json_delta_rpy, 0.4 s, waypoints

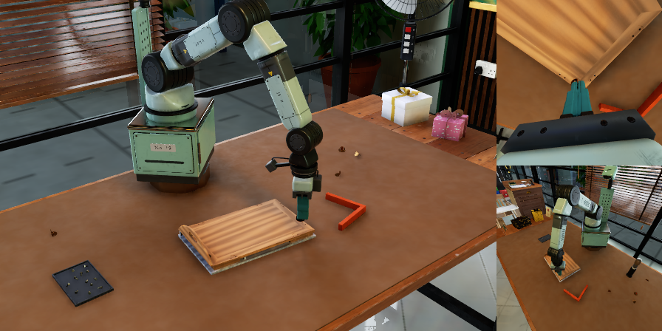R 418 -286 71, 0 0 -100, 2 100 0, 0. Camera 485 -1601 875, -14 88 -45, 99 15 -2

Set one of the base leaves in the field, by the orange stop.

{"arm": {"position": {"x": 9.7, "y": 0.2, "z": 1.9}, "rotation": {"roll": 0.0, "pitch": 0.0, "yaw": -17.6}}}
